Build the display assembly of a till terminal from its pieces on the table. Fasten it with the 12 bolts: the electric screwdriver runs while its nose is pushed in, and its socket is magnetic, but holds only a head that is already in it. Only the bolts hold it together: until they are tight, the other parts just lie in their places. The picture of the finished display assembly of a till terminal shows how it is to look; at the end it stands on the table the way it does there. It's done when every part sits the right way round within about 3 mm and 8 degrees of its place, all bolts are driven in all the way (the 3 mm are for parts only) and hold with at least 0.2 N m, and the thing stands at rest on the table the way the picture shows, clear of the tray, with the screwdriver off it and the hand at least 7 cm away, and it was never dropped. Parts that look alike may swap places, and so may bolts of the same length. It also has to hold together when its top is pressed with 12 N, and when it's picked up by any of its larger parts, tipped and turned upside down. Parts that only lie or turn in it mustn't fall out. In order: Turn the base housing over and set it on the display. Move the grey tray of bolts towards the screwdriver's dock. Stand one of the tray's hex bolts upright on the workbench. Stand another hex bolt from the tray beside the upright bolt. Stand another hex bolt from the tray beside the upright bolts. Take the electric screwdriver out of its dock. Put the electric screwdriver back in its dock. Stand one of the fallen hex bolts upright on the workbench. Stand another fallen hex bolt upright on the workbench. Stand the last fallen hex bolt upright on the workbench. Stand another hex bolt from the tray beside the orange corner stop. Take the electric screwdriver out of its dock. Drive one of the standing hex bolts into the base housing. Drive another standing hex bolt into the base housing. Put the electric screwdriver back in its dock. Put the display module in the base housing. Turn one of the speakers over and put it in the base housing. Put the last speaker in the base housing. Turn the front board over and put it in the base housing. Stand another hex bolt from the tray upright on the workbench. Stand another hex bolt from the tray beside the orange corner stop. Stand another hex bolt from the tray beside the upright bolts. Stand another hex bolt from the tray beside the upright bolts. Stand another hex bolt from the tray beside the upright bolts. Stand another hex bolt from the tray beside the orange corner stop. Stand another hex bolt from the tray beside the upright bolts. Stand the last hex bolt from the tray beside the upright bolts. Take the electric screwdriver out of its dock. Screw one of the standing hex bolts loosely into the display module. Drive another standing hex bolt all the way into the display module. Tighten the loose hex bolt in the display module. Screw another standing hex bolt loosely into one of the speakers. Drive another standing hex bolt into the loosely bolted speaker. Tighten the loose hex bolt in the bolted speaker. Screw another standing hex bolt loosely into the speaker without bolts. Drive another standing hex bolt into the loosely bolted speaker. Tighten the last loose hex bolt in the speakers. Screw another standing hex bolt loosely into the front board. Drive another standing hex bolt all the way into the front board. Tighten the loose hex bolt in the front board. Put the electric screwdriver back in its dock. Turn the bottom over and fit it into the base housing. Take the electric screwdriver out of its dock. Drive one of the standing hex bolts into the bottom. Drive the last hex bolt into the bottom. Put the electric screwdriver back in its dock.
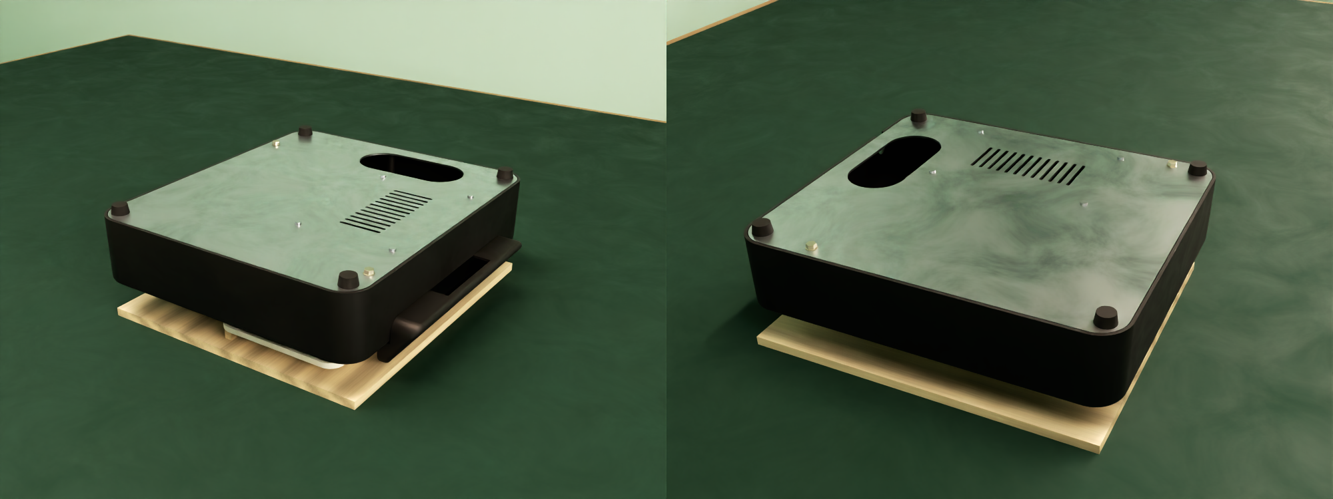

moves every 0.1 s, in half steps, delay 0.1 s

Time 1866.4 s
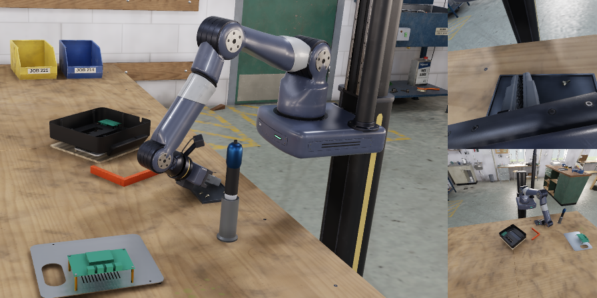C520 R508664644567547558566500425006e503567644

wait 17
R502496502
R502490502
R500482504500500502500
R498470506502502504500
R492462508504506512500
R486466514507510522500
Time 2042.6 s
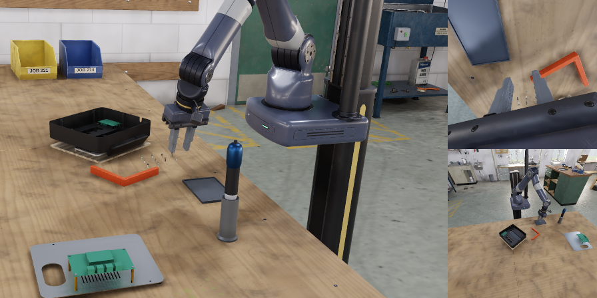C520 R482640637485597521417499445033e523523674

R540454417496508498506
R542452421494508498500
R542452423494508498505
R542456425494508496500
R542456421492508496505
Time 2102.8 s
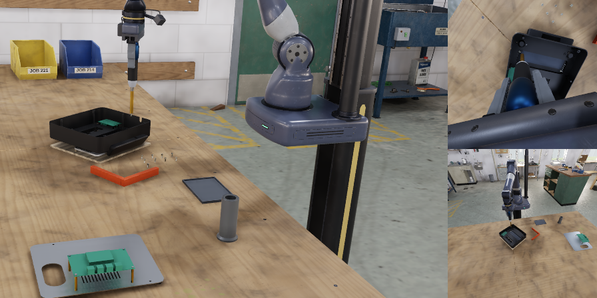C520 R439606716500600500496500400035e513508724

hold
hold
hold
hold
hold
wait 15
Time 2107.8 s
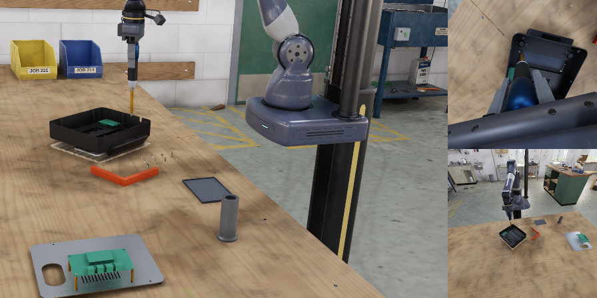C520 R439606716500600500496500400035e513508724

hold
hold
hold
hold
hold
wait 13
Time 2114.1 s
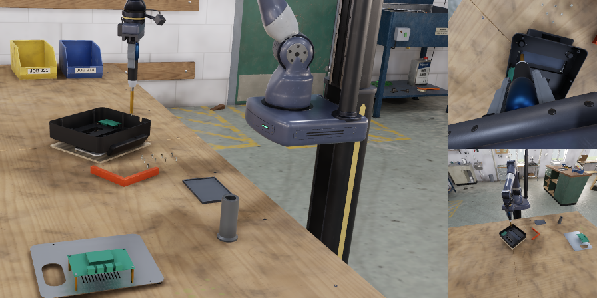C520 R439606716500600500496500400035e513508724

hold
hold
hold
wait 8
R500500502
R496508504
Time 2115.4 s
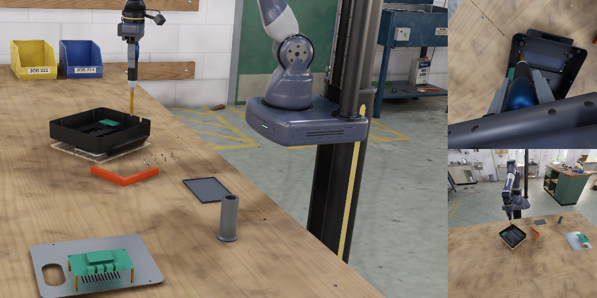C520 R439606716500600500496500400035e513508724

R494522504
R496540502
R500550502
R502550500
R502538500
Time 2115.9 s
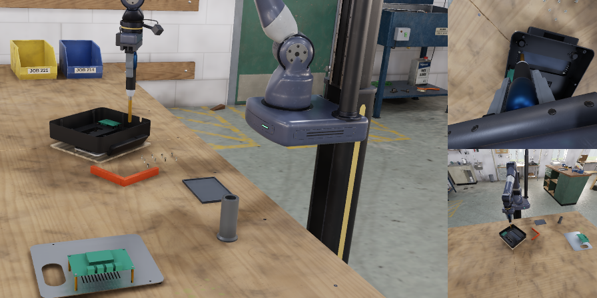C520 R438615716500600500496500400035e508510724

R502524500
R502510502
hold
hold
hold
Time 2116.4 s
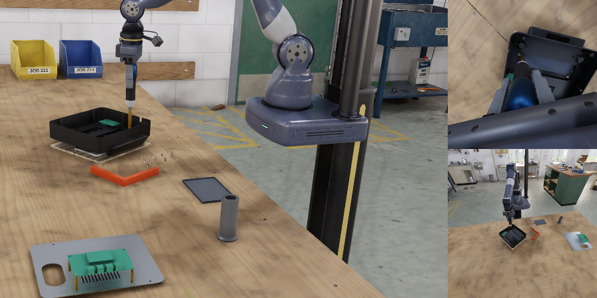C520 R438621716500600500496500400035e505513723

R500496500
hold
hold
hold
hold
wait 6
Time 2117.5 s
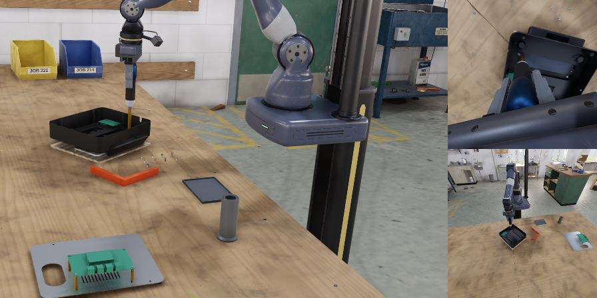C520 R437621716500600500496500400035e505513723

hold
hold
hold
hold
hold
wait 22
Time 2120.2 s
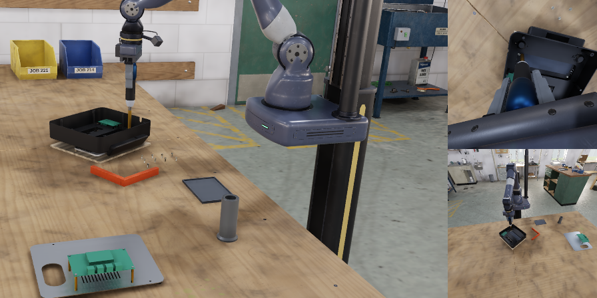C520 R437621716500600500496500400035e505513723

hold
hold
hold
hold
hold
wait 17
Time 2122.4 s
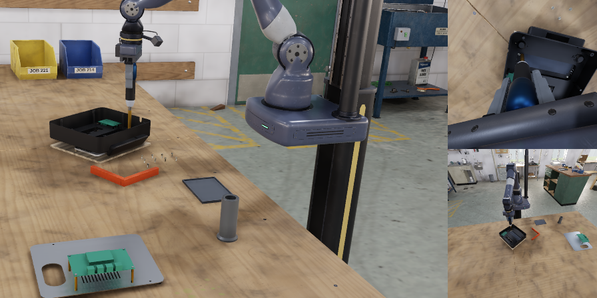C520 R437621716500600500496500400035e505513723

hold
hold
hold
hold
hold
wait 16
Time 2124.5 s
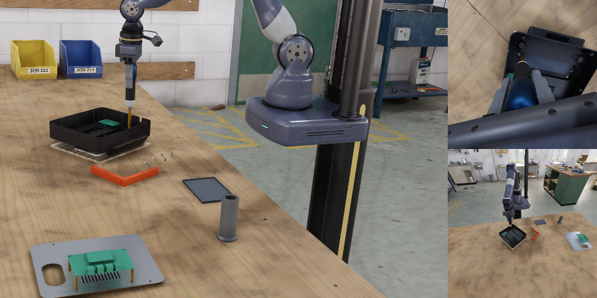C520 R437621716500600500496500400035e505513723

hold
hold
hold
hold
hold
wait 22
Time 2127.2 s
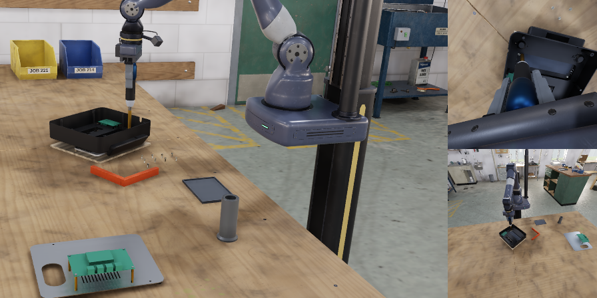C520 R437621716500600500496500400035e505513723

hold
hold
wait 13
R502498500
hold
R502500500
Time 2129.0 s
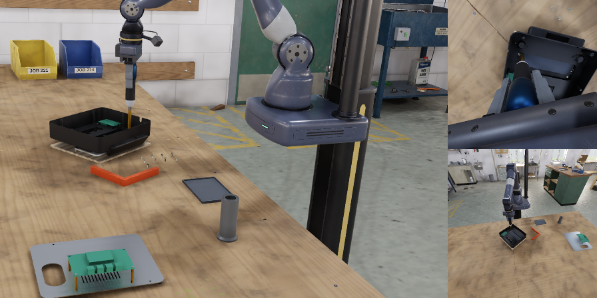C520 R437621716500600500496500400035e505513723

R502502500
R502502500
R502502500
R502502502
R502502502
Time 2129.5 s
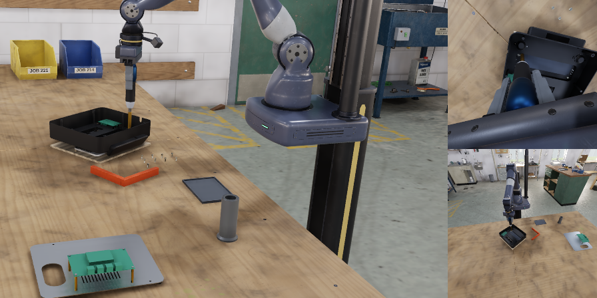C520 R438622716500600500496500400035e505513723

R500502500
hold
hold
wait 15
R502496502
R504496502
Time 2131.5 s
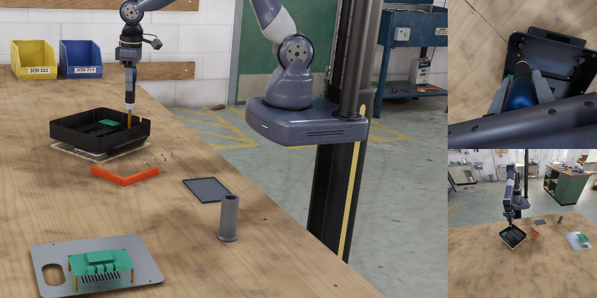C520 R437623716500600500496500400035e504513723

R504496502
R504498502
R502500502
R502502502
R502504502
hold
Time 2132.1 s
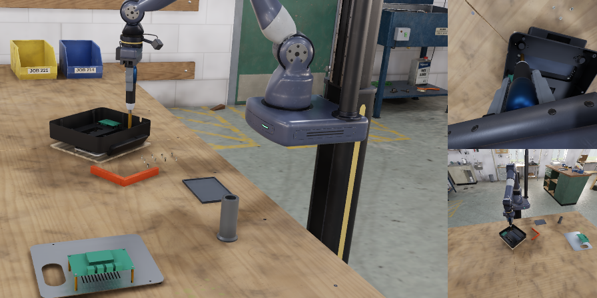C520 R438624716500600500496500400035e504513723

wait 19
R502502500
R502498500
R502494500
R502496500
R502498500
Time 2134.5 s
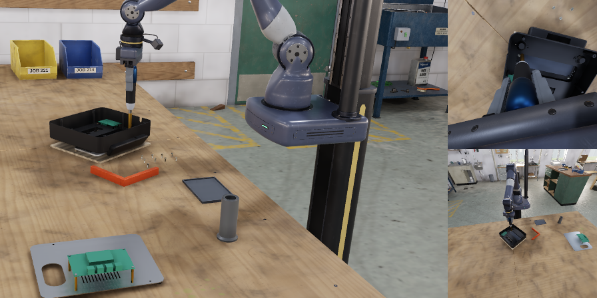C520 R438623716500600500496500400035e504513723

R502500502
R502500504
R502502502
R500504500
hold
